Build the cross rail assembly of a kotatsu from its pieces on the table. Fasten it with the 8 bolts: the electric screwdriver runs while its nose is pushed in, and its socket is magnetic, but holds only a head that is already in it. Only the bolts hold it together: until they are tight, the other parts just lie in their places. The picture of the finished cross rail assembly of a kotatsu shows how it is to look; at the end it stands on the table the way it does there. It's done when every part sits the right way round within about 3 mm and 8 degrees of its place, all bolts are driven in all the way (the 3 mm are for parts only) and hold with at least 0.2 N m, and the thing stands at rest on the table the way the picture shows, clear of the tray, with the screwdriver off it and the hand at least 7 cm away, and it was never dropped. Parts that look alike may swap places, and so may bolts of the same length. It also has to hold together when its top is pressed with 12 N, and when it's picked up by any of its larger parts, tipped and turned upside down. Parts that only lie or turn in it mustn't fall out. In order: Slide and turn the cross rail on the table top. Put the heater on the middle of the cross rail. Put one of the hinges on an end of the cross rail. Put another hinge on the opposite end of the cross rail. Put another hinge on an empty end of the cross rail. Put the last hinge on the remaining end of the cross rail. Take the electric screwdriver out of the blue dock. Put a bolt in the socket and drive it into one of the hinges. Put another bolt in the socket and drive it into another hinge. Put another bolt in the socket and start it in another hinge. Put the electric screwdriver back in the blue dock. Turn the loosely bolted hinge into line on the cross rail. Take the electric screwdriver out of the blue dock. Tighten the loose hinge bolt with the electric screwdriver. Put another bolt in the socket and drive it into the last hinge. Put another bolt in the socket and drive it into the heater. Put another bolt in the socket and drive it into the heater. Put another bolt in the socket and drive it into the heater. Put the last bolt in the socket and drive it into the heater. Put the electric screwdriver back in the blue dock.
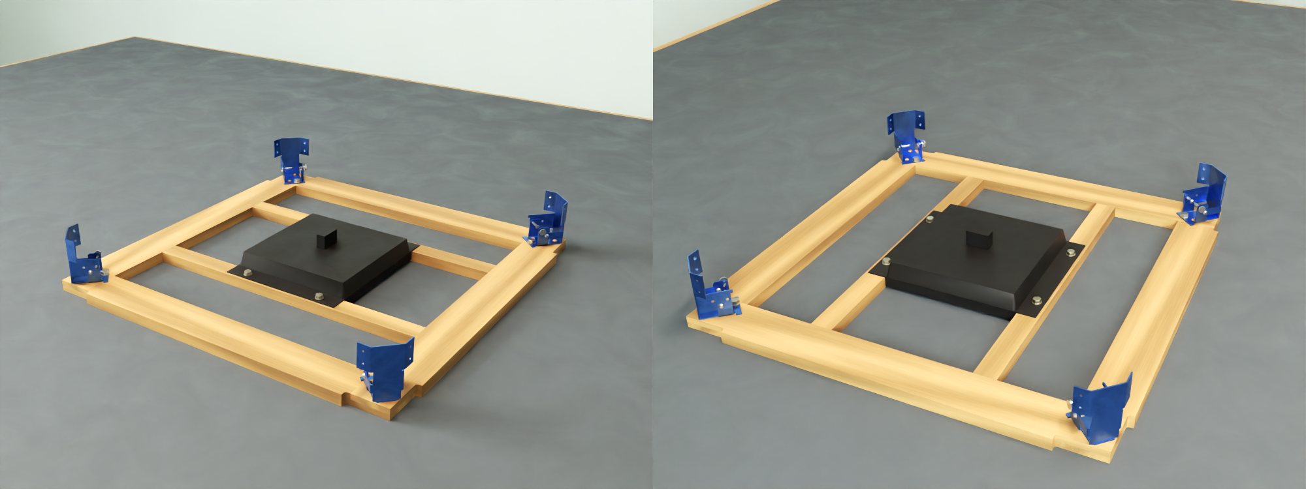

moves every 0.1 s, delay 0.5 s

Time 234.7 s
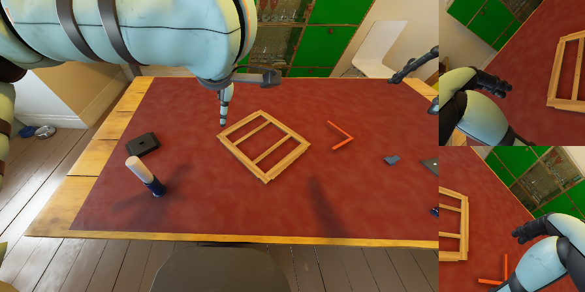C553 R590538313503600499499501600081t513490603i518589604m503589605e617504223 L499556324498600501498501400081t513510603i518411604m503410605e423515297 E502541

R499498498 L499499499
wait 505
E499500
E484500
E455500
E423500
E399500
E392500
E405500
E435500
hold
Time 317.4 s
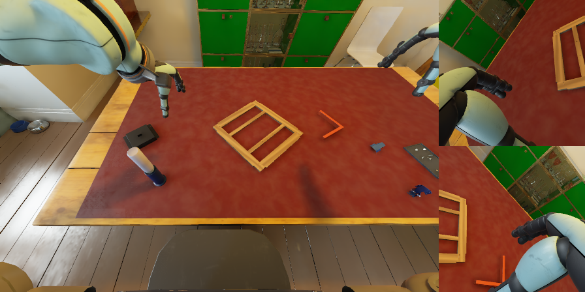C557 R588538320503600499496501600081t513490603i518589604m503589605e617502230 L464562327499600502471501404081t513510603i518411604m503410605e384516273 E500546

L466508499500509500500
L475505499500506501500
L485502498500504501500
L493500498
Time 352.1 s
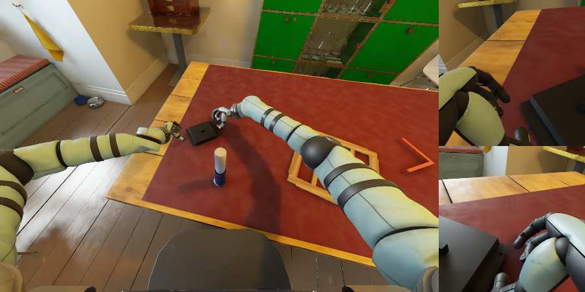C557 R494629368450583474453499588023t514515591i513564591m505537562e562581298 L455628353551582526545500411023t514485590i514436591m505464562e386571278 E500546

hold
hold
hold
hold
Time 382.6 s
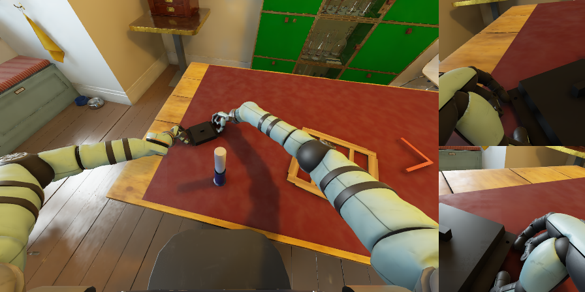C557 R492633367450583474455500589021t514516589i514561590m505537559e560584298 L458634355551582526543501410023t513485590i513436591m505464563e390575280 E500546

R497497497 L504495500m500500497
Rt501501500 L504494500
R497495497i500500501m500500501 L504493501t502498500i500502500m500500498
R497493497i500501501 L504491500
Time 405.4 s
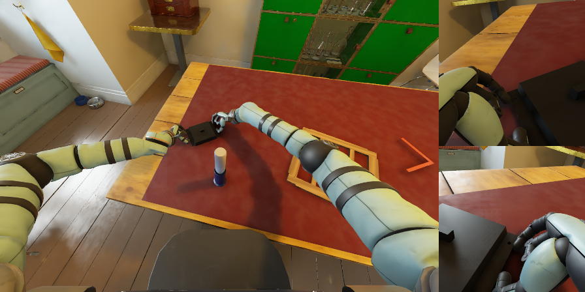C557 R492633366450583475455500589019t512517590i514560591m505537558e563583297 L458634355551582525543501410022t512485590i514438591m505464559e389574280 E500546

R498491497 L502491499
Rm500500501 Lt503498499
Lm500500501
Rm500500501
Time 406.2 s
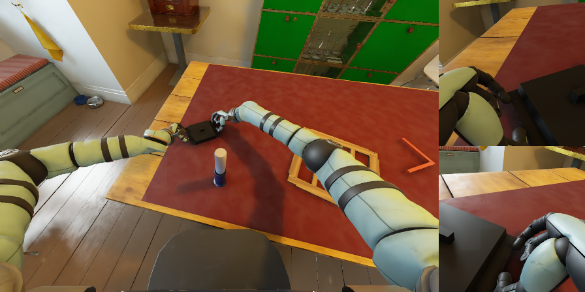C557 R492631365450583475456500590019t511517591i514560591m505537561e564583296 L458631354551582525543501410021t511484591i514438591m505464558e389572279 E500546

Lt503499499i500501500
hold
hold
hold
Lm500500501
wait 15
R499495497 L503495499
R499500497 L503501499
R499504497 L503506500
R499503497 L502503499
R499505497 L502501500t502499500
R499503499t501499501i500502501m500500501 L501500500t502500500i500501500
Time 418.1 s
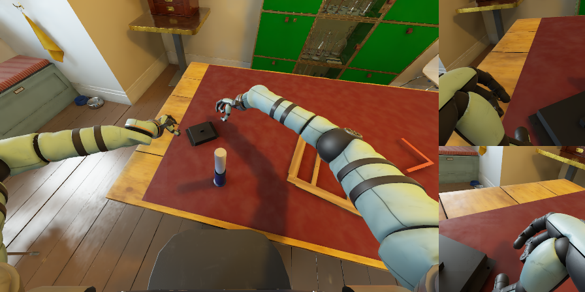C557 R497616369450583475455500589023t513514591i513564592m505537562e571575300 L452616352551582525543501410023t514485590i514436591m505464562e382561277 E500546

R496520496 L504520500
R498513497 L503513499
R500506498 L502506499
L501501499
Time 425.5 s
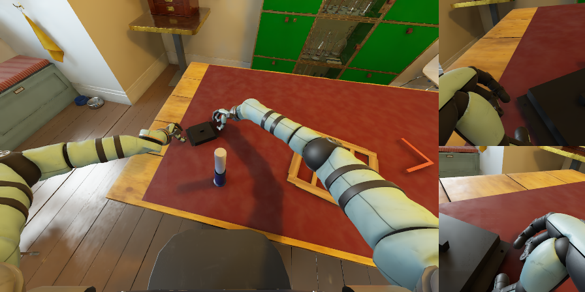C557 R494630367449583475456499590023t513514591i513564592m505537562e564582297 L455630354552582525542501409023t514485590i514436591m505464562e387571278 E500546

R498505497 L502502500
R496505497 L503501501e504499505
R495504496 L503500502
R494504495500500500500t500500501i499501502 L503500502
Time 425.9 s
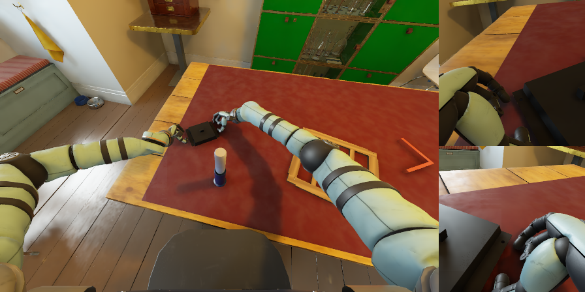C557 R494633367450583475456501590023t513514590i514563591m505537562e562583297 L456634355552582525542501409023t514485590i514436591m505464562e388574278 E500546

L503499501t499500501
R495504496 L504499501i500500501
R495503496i499502502 L504499502
R496502496i499501502 L504498502i500500501
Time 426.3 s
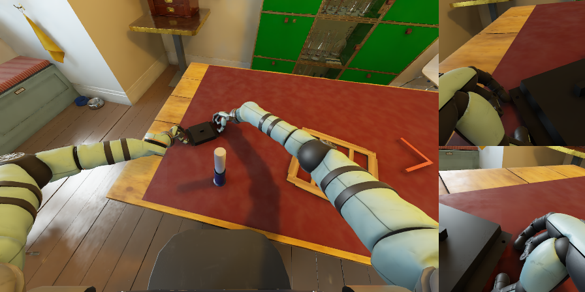C557 R493633367450583475456501590023t513514590i514563590m505537562e561583298 L457635356552582525542502409023t514485590i514436591m505464562e389574280 E500546

R497501496t501500501i500500501 L504497502t501499500i500501500
R497500497t501501500i500498500m500500498 L504496501t501498500i500502500m500500499
R497499497m500500497 L504495501t502498500m500500497
R497498496t501502500 L504495500t502498500i500502500
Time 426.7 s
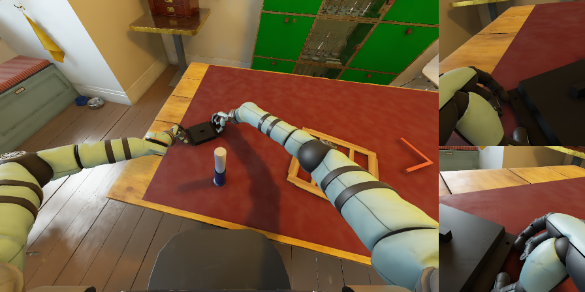C557 R492633367450583475456500590022t513515590i514563591m505537562e561583298 L458634356552582525542501409023t512485590i513436591m505464562e390574280 E500546

R497496497i500498500m500500497 L504495500m500500497
R497495497 L505494500t502498500
R497494496i500498500 L505493500i500502500
R497493496t501501500 L504492499t502498500m500500499
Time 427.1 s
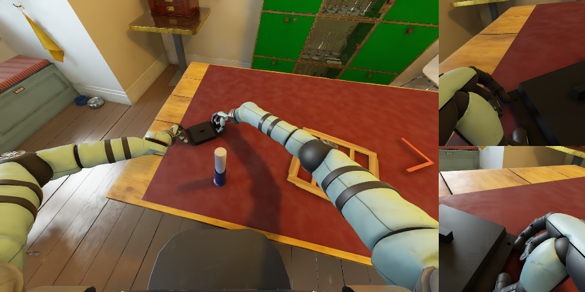C557 R492633366450583475456501590021t512516590i514562591m505537561e562583297 L458634356552582525542501409022t512485590i514437591m505464561e390574280 E500546

R497492495 L504490499
R498491496t502501500i500500501 L504490499
R498492496m500500501 L504491499t503497499i500503500
R498491496 L503491499
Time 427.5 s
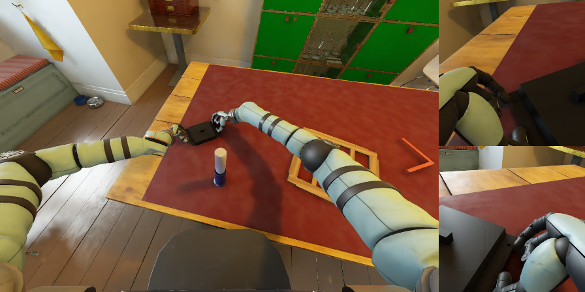C557 R492632366450583475457501590020t512517590i514561591m505537558e563583296 L458633355552582525542501409021t511484590i513437591m505464558e390573279 E500546

Rm500500502
Rt503500499i500501501
Rm500500502 Lt503498499i500502500
hold
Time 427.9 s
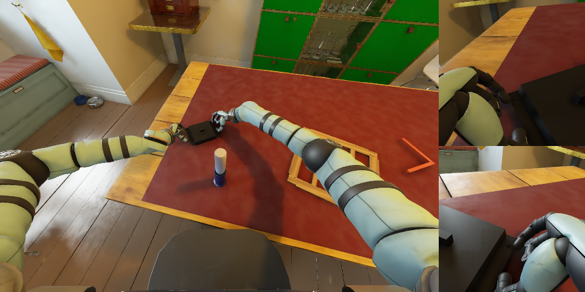C557 R492631365449583475457500590019t511517591i514561590m505537558e564582296 L458631355551582525543501409021t511484591i514438591m505464558e389573279 E500546

Lm500500501
Rm500500501 Li500501500
hold
Lm500500501
Lm500500501
hold
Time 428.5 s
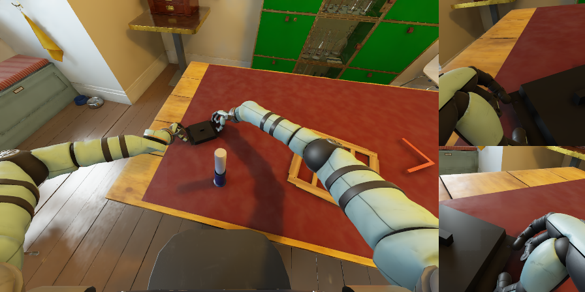C557 R492631365449583475457500590019t511517591i514561591m505537561e565582296 L458631355551582526542502409021t511484591i514438591m505464559e389572279 E500546

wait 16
R498496497 L504497499
R498502496 L504503498
R498505496 L503505498
R498502497 L502501498
R499504498 L502501499
R499503499t501499501i500501501m500500501 L500500500t502501500i500501500m500500501
R501502500t500498501i499502501 L499500500t501502500i500499500m500500503
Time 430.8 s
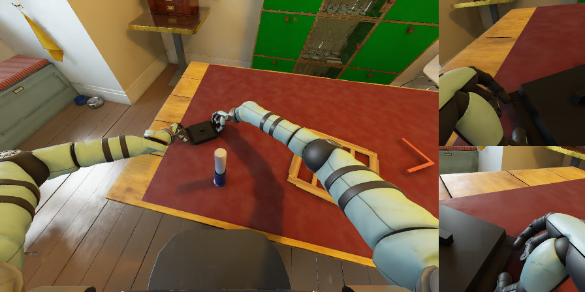C557 R492632365449583475457500590019t512517591i514561591m505537561e564583296 L458633355551582525543501410021t511484591i513437592m505464559e389574279 E500546

R502501501t500497501i499503501 L498499500t501503500
R503501501i499504501 L497498499i500498500
R503501500t499497501 L497498499
R504501500i498506501 L498498499
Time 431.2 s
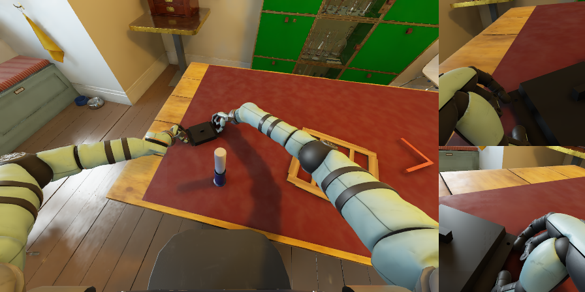C557 R492633367449582475456500590019t513517590i514561591m505537561e561584297 L458634356552582525542502409020t513483590i514438591m505464559e389575279 E500546

R506500500 L498497499
R506499500t497498501i498506502 L497496499
R506496501t497499500 L497493498
R507489501t497499500i499505502 L497487497e495489500
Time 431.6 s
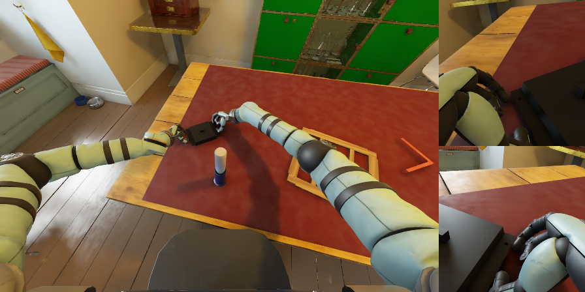C557 R493633367449583475456500590021t515515590i514561590m505537562e561584297 L457634355552582525542501409023t513485590i514436591m505464562e389574279 E500546

R506481500 L496480497
R505474499t500501500i500499500 L496475496
R506469499t501501500i500497499e514485506 L497471496
R505471499 L497473497
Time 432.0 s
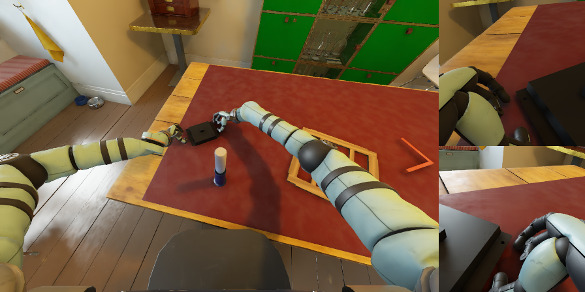C557 R495633368450583475456500590024t514514591i513565591m505537562e562583297 L455633355552582525542502409023t514485590i514436591m505464562e387573278 E500546

R504479500i500498499 L498481498
R502487500 L499488499
Ri500499500
hold
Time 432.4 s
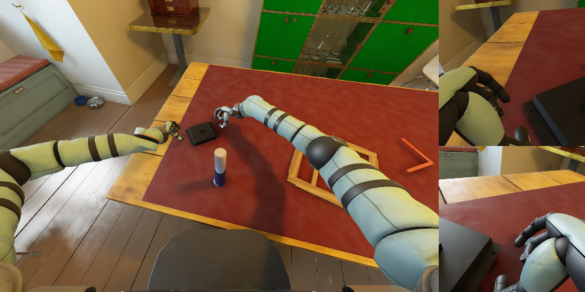C557 R497623368450583475456500590025t512514591i513567592m505537562e568578299 L453623353552582525542502409023t514485590i514436591m505464562e384566277 E500546

R501498498
hold
hold
hold
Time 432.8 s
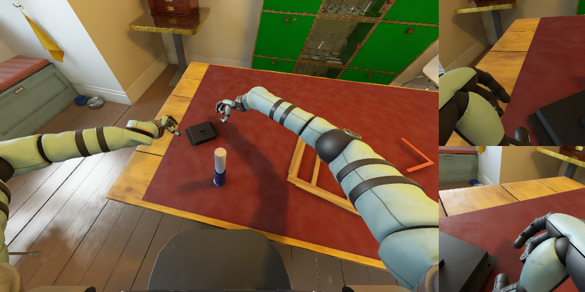C557 R498617369450583475456500590024t513515591i513565591m505537562e571575299 L452618353552582525542502409023t514485590i514436591m505464562e382563276 E500546

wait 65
R501494499 L500494499
R500490499 L500489499
R499491498 L501491499
R497496497501500500500 L503497499
R495506497 L504509499499501500500e505504505
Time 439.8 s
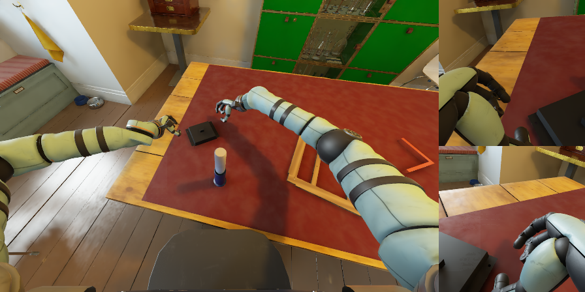C557 R498617368450583475456500590023t513515591i513564591m505537562e571575299 L452618353552582525542501409023t514485590i514436591m505464562e382563276 E500546

R494517497 L505520500
R495523497 L506524501
R496524497 L505523501
R497519497 L504519500
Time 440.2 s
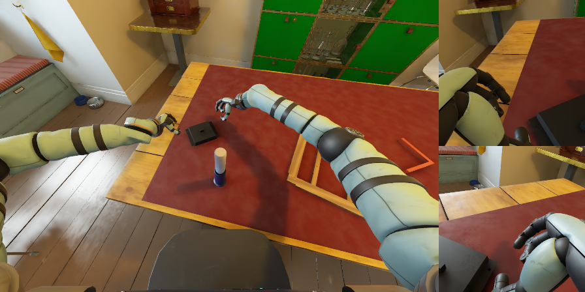C557 R497615368450583475456500590023t513515591i513564591m505537562e571574300 L452615353552582525542502409023t514485590i514436591m505464562e382561277 E500546

R498513498 L503513499
R499506498 L502507499
hold
hold
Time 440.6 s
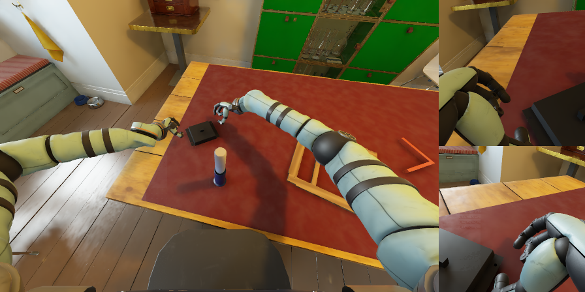C557 R495623367450583475456500590023t513515591i513564591m505537562e567579298 L455624353552582524541500409023t514486590i514436591m505464562e385568278 E500546

hold
hold
hold
hold
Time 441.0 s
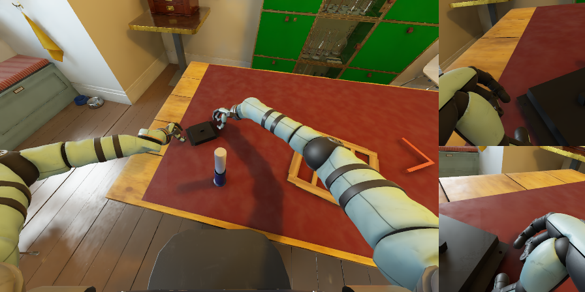C557 R494629367450583475456500590023t513515591i513564591m505537562e564581298 L456630354552582524541501409023t514486590i514436591m505464562e386571278 E500546

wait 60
R501499498 L501499499
R502504497500501501500 L502502500
R502508497 L503504501e505503503
R501508497 L503506500501500500500
R500506497 L503506499
R499505497 L502505499
R498505497 L501503500
R497505496 L502501501
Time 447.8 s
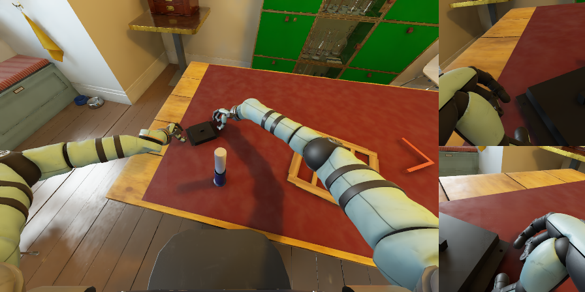C557 R494631367449582476457500590023t513515591i513564591m505537562e564583297 L456631354552582524541501409023t514486590i514436591m505464562e387572278 E500546

R496505496 L503500502
R495505495t500500501 L504499502
R494505495 L503499501
R494505495 L503499501t500500501
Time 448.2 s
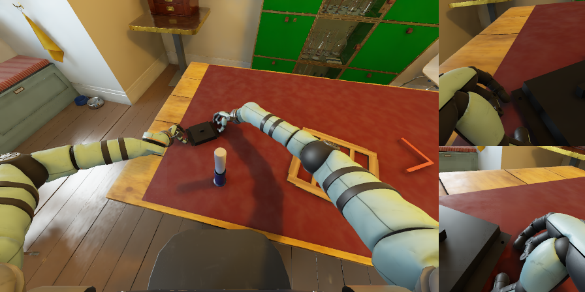C557 R494633367448582476457499590023t514514590i514564591m505537562e562584297 L457634355552582525541501409023t514486590i514436591m505464562e388574279 E500546

R495504495i500500502 Li500500501
R496503496 L503498501
R497502496t500501501i500499501 L503497501t501498501i500502501
R497501496i500498501m500500499 L503496501t501498500i500502500m500500499
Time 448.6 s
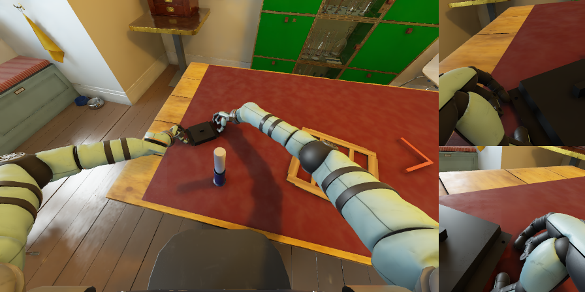C557 R493633367449582476457499590023t513515590i514564590m505537562e562584297 L457634356552582525541501409023t513485590i514436591m505464562e389575280 E500546

R497500496i500498500m500500498 L503495501m500500498
R497499497500500500500t501501501m500500497 L503495501500500500500t501497499i500502499m500500497
R497498497t501502501i500498500 L503495500
R497497497m500500497 L503494500t502498500m500500498
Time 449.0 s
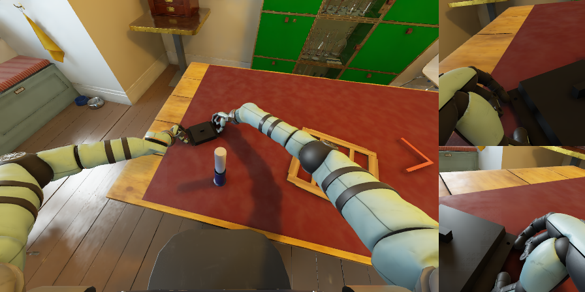C557 R492633367449582476457500590022t513516590i514563591m505537562e562584297 L458634356552582525541501409023t512485590i513436591m505464562e389575280 E500546

R498496497i500498500 L503493501i500502500m500500498e503495505
R498495497 L503492500t502498500
R498493496 L504491499
R498492496 L504490499i500503499
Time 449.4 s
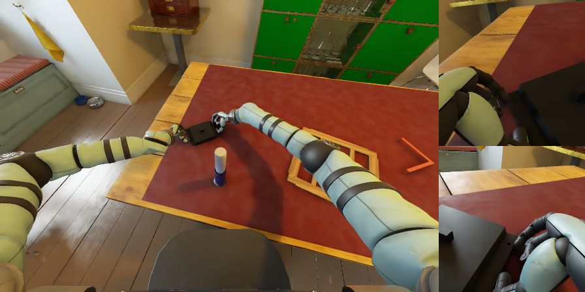C557 R492633366449583476457500590021t512516590i514562591m505537560e563583297 L458633355552582525542501409021t512484590i514438591m505463560e389574279 E500546

R498492497m500500501 L504490499
R498490497 L503490498i500502500
Ri500500501m500500502 Lm500500501
Rt503500499 Li500501500
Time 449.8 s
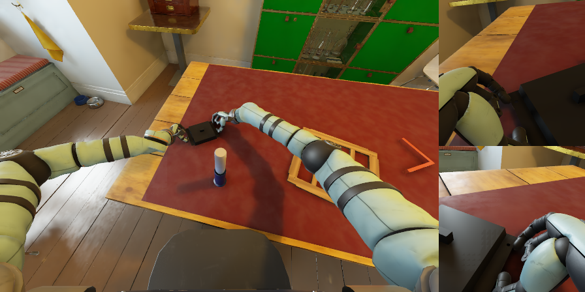C557 R492632365449582476457500590019t512517590i514561591m505537557e564583296 L458633355552582524542501409021t511484591i514438591m505463558e389573279 E500546

Rm500500502
Ri500501500 Lt503499499m500500501
Lm500500502
Rm500500501
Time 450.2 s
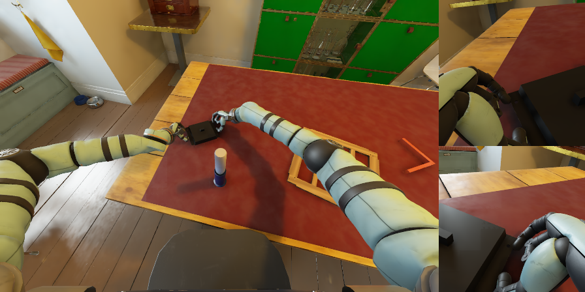C557 R493631365449583476457500590019t511517591i514561591m505537558e565582296 L458630355552582525542501409021t511484591i514438591m505463558e389572279 E500546

hold
hold
Lm500500501
hold
hold
Li500500501
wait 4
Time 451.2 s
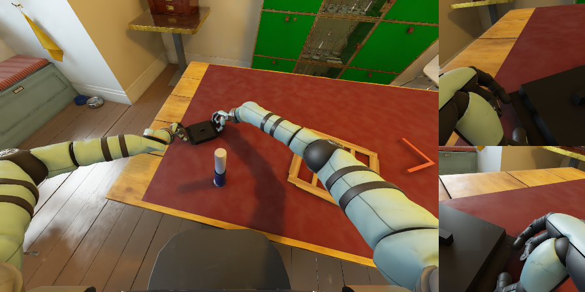C557 R493631365449583476457500590019t511517591i514561591m505537561e565583296 L458631355552582525542501409021t511484591i514438591m505464561e389572279 E500546

hold
hold
hold
hold
hold
Rm500500501
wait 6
R498498497 L502499499
R498504497 L502505499
R499504498 L502505498
R499503497 L502500498
R499503498 L501500499t502500500
R500502499t501498501i500502501 L500500500t502501500i500500499m500500501
R501502500t500497501 L498500500t501502500i500499500
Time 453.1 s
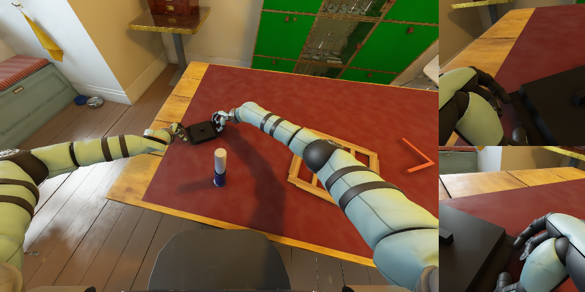C557 R492632365449583476457500590019t512517591i514561591m505537562e564583296 L458632355552582525542501409021t511484591i514438592m505464561e389573279 E500546

R502502500i499503501 L497499499
R503501500t499497501 L497499498t500502500
R504501500i498504501 L498498499i500499500
R505501500t498497501i498505501 L498498499
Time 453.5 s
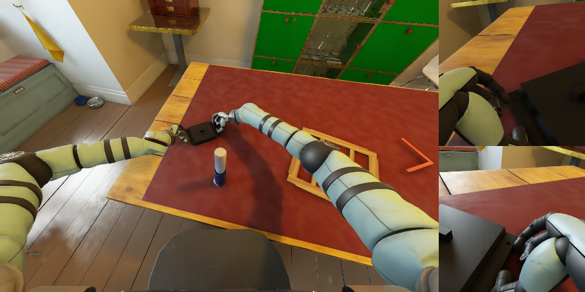C557 R493633366449582476457500590019t514518590i514561591m505537562e562584297 L458634356552582525541502409020t512483590i514437592m505464561e389574280 E500546

R505501500t497497501i498506502 L498498499
R506499501 L498495498
R508495501 L497492498
R507488501i498505502 L496486498
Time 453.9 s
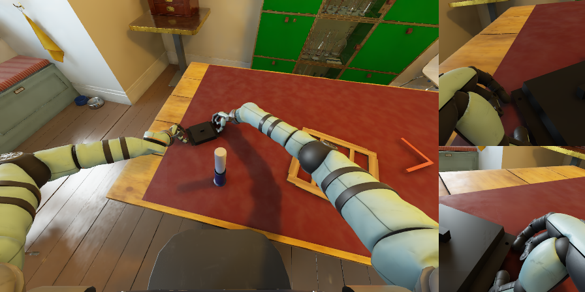C557 R493633367449582476457500590020t515516590i514561590m505537562e562584297 L457634355552582525541501409022t513485591i514436591m505464562e389574279 E500546

R505479501t499500500 L497479497e494484501
R505471500t501501499i500498499e511484506 L496473496
R505468499 L495470496
R504473499t501501500i501497499 L496474497
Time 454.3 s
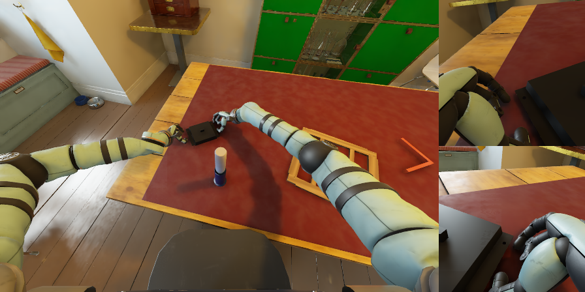C557 R495633368449583476457500590024t514514591i513564591m505537562e563584297 L455633355552582525541501409023t513485591i513436591m505464562e387573278 E500546

R503482500 L498482498
R502490500i500499500 L499490499
R501495499
hold
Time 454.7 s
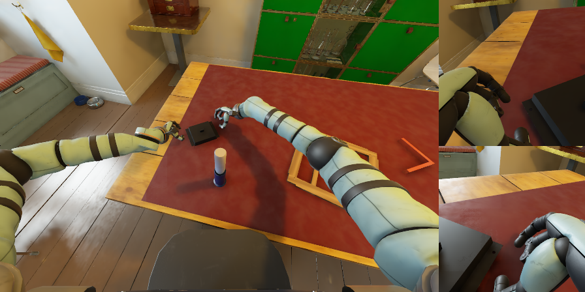C557 R497624368449583476457500590025t513514591i513567592m505537562e569578299 L453624354552582525541501409023t513485591i513436591m505464562e383565277 E500546

hold
hold
hold
hold
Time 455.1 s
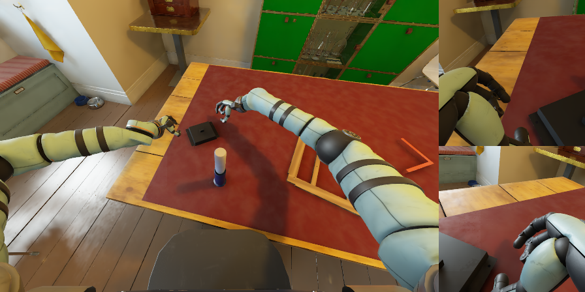C557 R498618369449583476457500590024t513514591i513565592m505537562e571576299 L452618353552582525541501409023t513485591i513436591m505464562e382562277 E500546

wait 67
R501494499 L501493499
R500490499 L501489499
R498490497 L502491499
R497494496 L503498499
R496506496 L504510500
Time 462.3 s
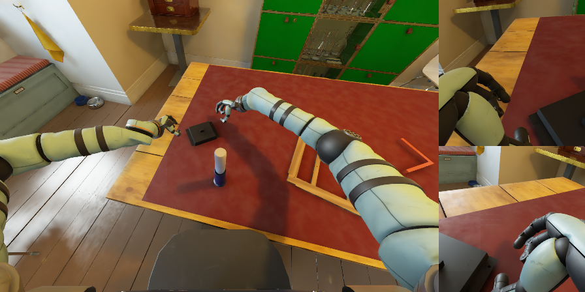C557 R498618369449583476457500590023t513514591i513564592m505537562e571576299 L452618353552582525541501409023t513485591i513436591m505464562e382562277 E500546

R495519496 L505521501
R496524496 L505525501e509516505
R497523497 L504525500
R498518497 L504519500500500501500
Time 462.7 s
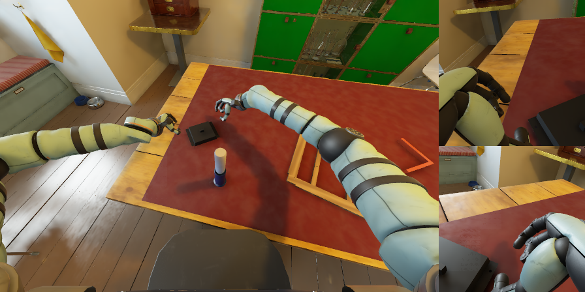C557 R497615368449583476457500590023t513514591i513564592m505537562e571574300 L453616353552582525541501409023t513485591i513436591m505464562e382561277 E500546

R499512497 L503512500
R500506498 L502506499
L501501499
R501498498
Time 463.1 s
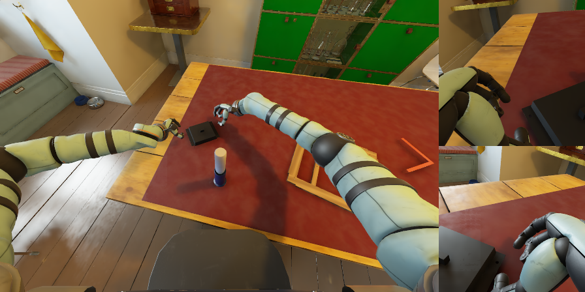C557 R495625367449582476457500590023t513514591i513564592m505537562e567580298 L454626354552582524541501409023t513485591i513436591m505464562e385568278 E500546

hold
hold
hold
hold
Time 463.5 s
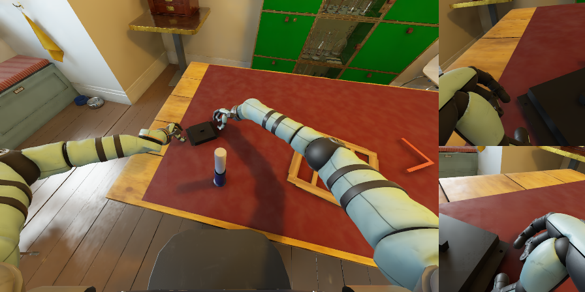C557 R494629367449582476457500590023t513514591i513564592m505537562e565581297 L455630354552582524541501409023t513485591i513436591m505464562e387570278 E500546

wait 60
R501500498 L501499499
R501505498500501500500 L502502500500501500500
R501509497 L503504501500501499500
R500508497 L504505500
R499506497 L504506500
R499504498 L503505500
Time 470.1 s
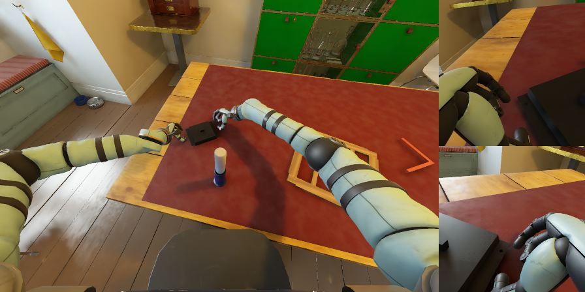C557 R494629367449583476457500590023t513514591i513564592m505537562e566582297 L455630354552582524541501409023t513485591i513436591m505464562e387571278 E500546

R498505497 L502503499
R497505497 L502501500
R496505496 L503499501
R495505495 L503499501
